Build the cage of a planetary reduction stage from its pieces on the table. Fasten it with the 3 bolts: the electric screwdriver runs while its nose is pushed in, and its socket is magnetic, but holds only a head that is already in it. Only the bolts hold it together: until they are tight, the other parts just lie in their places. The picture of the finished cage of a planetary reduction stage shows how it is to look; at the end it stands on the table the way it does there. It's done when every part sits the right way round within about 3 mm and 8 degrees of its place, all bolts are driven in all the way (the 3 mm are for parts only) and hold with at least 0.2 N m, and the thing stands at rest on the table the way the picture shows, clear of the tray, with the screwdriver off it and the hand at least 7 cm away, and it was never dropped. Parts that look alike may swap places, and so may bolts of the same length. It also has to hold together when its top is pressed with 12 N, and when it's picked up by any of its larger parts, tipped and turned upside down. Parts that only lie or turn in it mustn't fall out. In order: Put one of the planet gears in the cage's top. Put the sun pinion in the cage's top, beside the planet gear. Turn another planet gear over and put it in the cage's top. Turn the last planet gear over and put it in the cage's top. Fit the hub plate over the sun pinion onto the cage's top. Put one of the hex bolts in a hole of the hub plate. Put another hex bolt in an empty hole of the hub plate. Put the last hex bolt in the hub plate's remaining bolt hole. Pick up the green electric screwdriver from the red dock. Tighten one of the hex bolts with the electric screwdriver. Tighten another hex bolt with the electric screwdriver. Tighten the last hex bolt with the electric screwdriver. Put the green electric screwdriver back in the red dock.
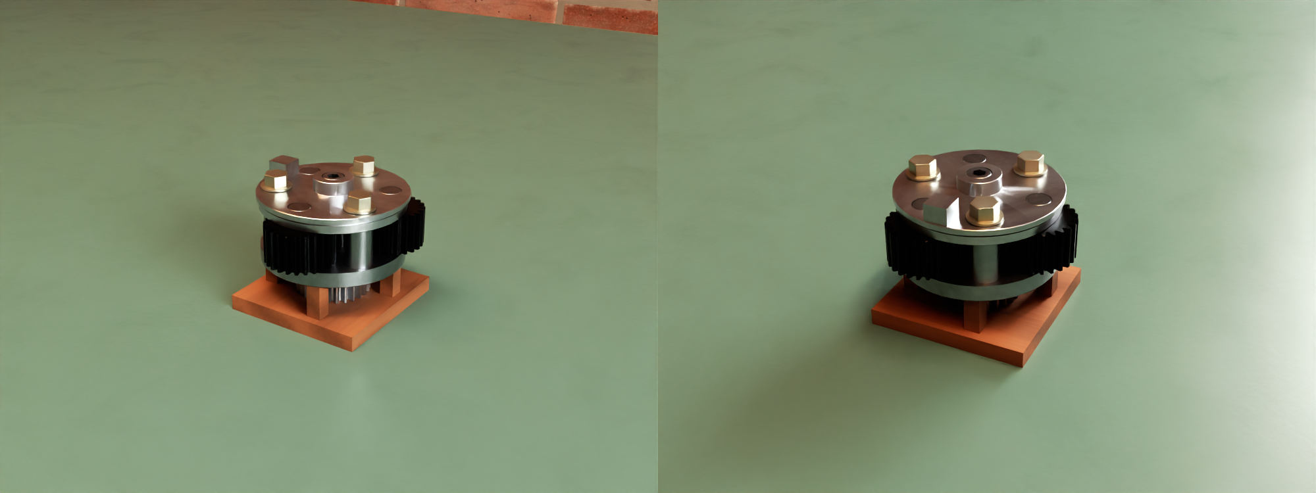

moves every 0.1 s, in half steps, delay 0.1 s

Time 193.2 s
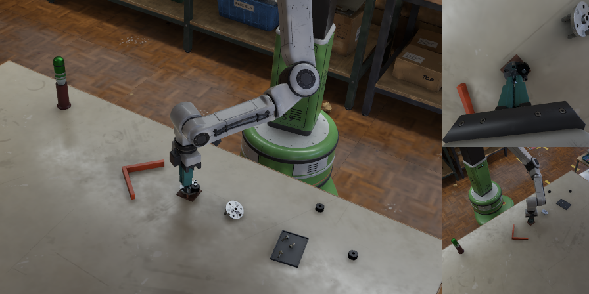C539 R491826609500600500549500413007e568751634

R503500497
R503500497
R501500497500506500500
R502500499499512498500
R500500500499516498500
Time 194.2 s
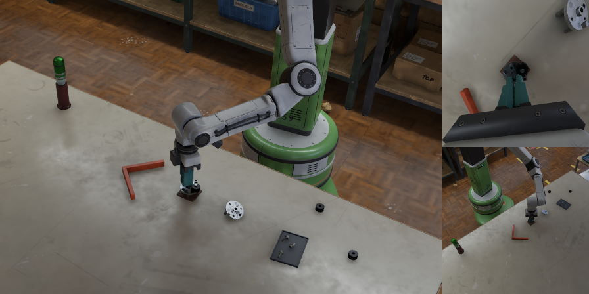C539 R491827608500600500538500408007e568750633

hold
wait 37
R500498500500502500500
R500496500500504500500
R501494502500516500500
R501494504500532500500
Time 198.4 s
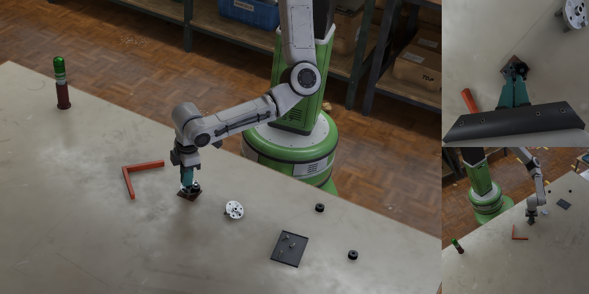C539 R491826608500600500534500406007e569749633

R501496504500546500500
R503498503500554500500
R501498504500558500500
R503498501498560501500e503476476
R501498504500560500500
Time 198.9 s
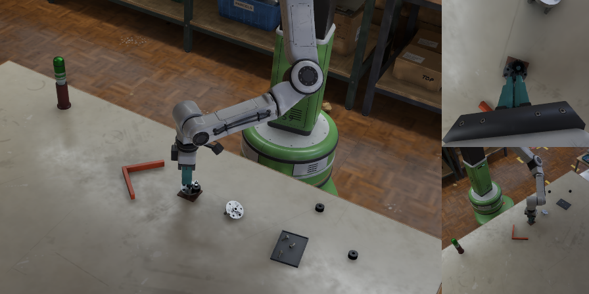C539 R491826609500600500486500401007e569745628

R503500503500558500500
R503500503500558500500
R503500503500560500500
R504498501500560500500
R505500503500558500500
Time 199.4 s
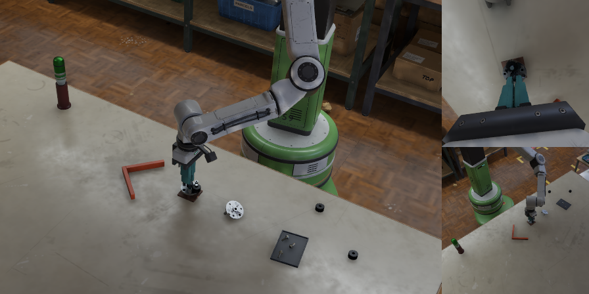C539 R492826610500600500437500422007e570740624

R505498503500558500500
R503500503500560500500
R505498503500560500500e496476480
R505498503500558500500
R506498500500558500500
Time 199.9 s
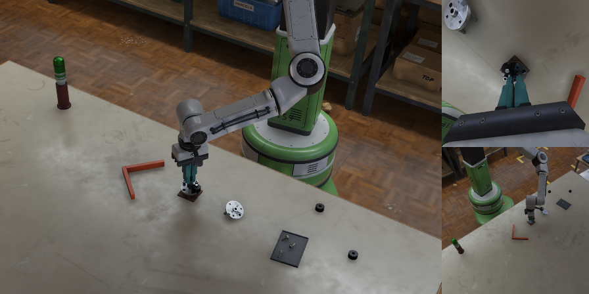C539 R493825611500600500406500465007e569734619

R506500500500560500500
R506500500500556500500
R506502500500550500500
R504502499500534500500
R501504497500518500500
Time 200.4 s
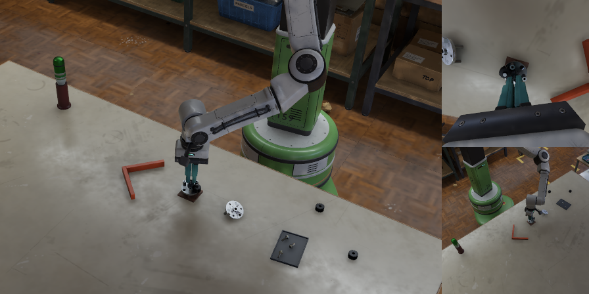C539 R495826611499600500401499511007e569731617

R502504499
hold
hold
hold
hold
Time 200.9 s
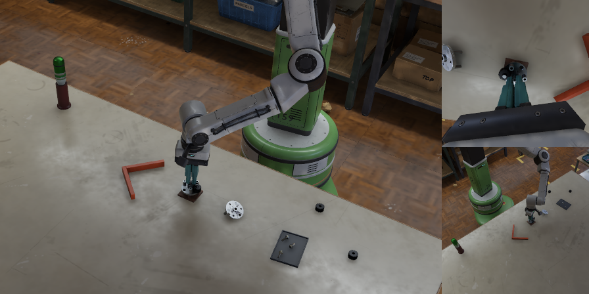C539 R495826611499600500401499513007e569731617

hold
hold
hold
hold
hold
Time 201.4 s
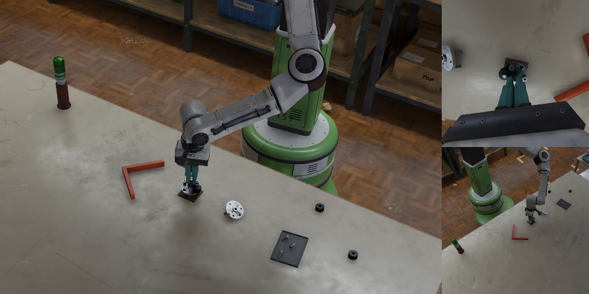C539 R495826611499600500401499513007e569731617

hold
hold
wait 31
R500500500499500498514
R500500500499500498505
hold
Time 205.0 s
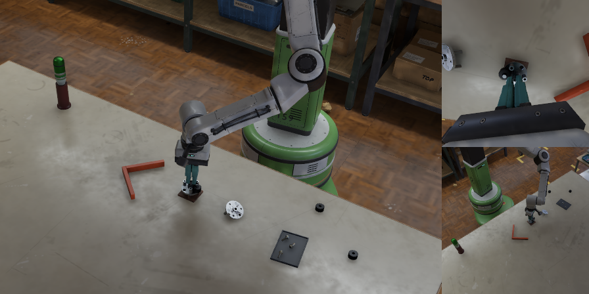C539 R495826611500600500401500513007e569731617

hold
hold
hold
hold
hold
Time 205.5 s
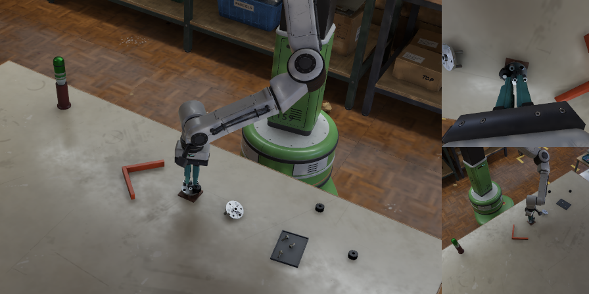C539 R495826611500600500401500513012e569731617

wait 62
R500494500
R500488500
R508480498500496500528
R520474496500486500500
R542472493500472500500
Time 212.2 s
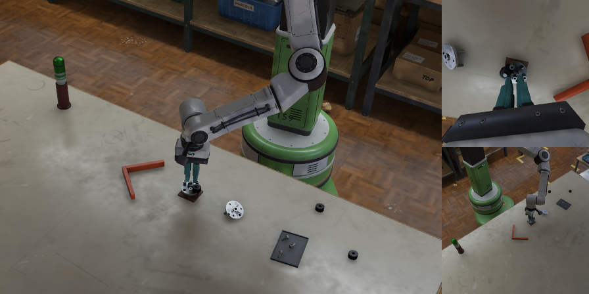C539 R496824610500600500401500511012e571729616

R565478488500458500500e568488510
R586484481500444500500
R600488479500434500500
R607494479500430500500
R607498479500430500500
